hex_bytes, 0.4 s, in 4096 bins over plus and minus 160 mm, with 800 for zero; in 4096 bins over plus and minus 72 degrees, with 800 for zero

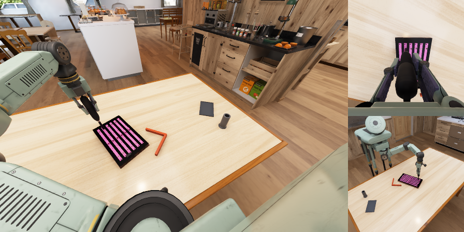R -405 373 421, 0 100 0, 68 0 73, 31. Base. Head -26 45. Camera 551, 0 71 71, 100 0 0

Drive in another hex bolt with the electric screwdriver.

7F87DD801800800800FED800800800800800
